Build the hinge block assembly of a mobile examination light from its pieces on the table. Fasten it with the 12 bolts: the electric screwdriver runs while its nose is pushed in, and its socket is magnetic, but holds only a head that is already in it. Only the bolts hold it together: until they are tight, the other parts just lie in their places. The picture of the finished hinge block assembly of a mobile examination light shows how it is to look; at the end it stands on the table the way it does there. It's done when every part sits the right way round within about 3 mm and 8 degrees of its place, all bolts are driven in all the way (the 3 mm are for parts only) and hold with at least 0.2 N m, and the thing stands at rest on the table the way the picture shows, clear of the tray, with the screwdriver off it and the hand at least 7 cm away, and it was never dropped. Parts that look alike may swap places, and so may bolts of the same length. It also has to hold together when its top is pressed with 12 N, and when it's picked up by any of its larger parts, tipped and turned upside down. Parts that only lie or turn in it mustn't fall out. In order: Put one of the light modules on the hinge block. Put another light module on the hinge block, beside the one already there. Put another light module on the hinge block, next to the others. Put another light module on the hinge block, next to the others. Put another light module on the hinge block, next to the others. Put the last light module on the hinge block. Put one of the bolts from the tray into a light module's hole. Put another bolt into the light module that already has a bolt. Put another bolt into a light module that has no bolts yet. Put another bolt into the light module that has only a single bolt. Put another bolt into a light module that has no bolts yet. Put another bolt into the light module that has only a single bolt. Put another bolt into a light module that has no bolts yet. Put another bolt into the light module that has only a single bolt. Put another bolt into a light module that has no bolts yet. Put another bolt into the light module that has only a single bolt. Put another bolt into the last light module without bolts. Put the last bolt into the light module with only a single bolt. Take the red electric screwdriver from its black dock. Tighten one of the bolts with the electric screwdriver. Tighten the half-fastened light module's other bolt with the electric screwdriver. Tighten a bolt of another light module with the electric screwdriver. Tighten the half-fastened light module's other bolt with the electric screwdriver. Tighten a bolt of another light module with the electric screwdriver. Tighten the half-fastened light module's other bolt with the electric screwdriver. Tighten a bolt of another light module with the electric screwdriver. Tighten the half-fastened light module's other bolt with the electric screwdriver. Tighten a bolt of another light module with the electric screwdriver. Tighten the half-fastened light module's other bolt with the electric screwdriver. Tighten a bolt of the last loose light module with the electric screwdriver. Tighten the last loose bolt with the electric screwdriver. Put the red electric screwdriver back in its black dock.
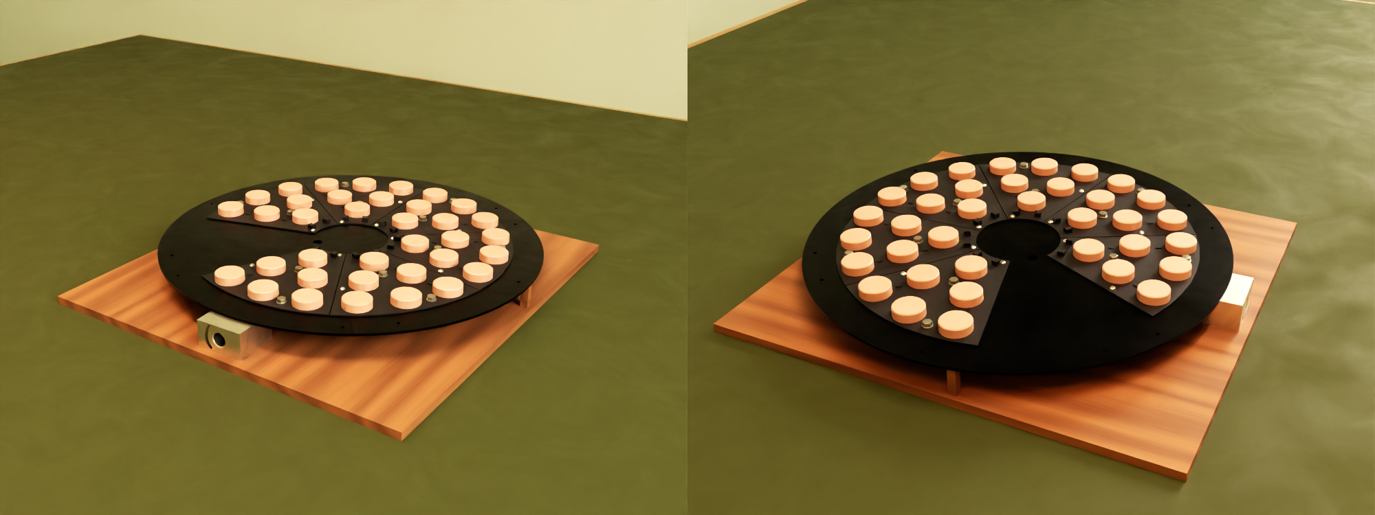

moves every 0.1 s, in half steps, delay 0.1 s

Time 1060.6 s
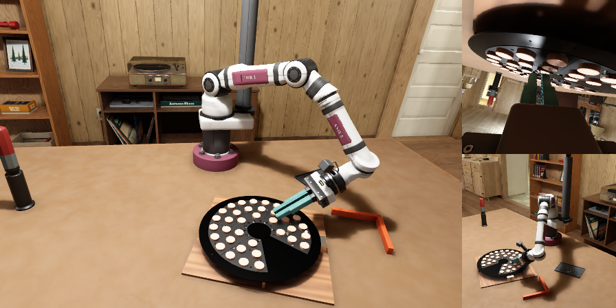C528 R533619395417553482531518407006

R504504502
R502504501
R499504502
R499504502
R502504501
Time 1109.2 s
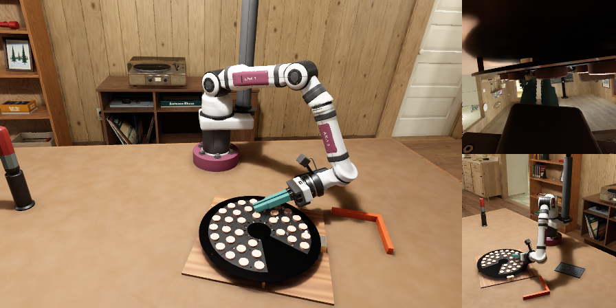C528 R520620403409537483510481402006

R500500500500500500515
R500500500500500500504
hold
hold
hold
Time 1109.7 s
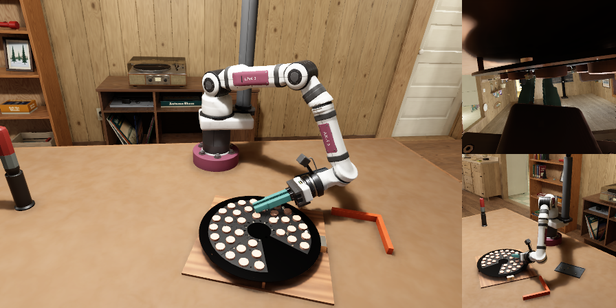C528 R520620403409537483510481402010

hold
hold
hold
hold
hold
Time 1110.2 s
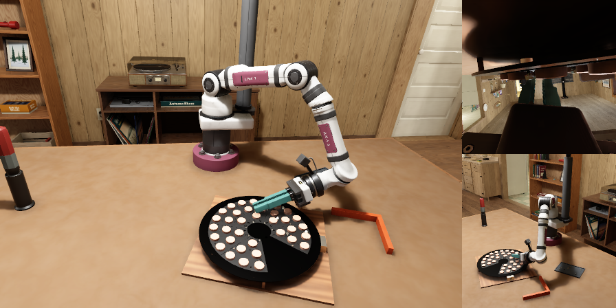C528 R520620403409537483510481402010

hold
hold
hold
hold
hold
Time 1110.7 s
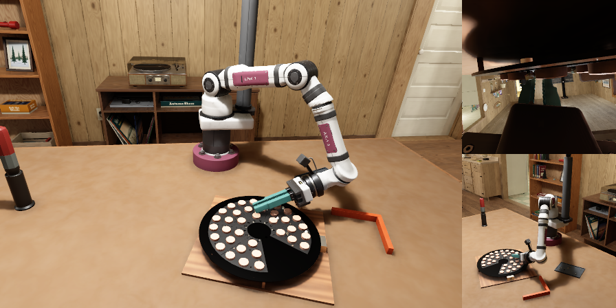C528 R520620403409537483510481402010

hold
hold
hold
hold
hold
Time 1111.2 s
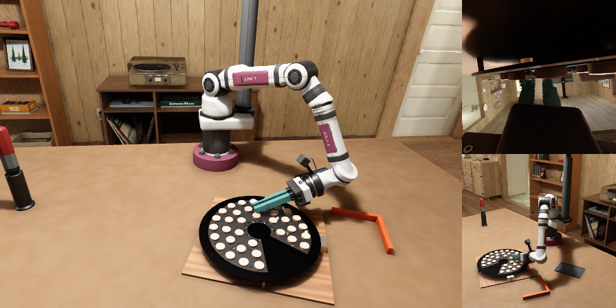C528 R520620403409537483510481402010

hold
hold
hold
hold
hold
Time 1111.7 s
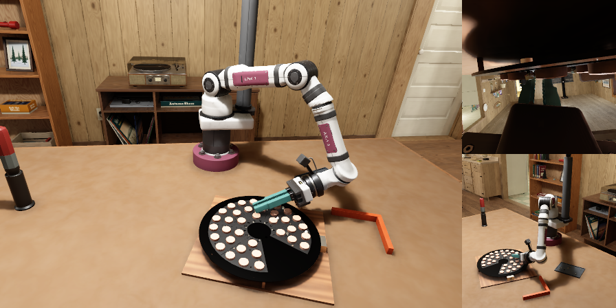C528 R520620403409537483510481402010

hold
hold
hold
hold
hold
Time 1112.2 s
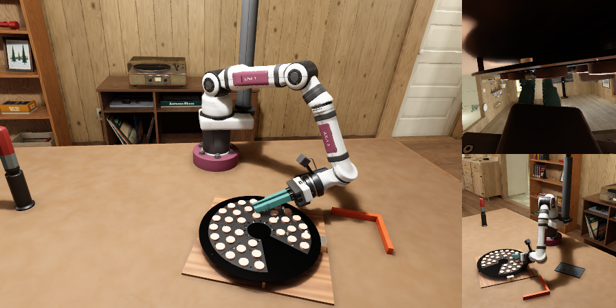C528 R520620403409537483510481402010

hold
hold
hold
hold
hold
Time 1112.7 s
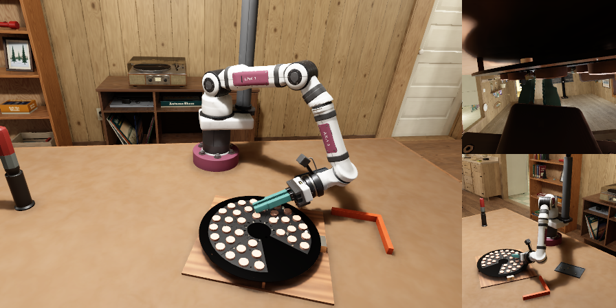C528 R520620403409537483510481402010

hold
hold
hold
hold
hold
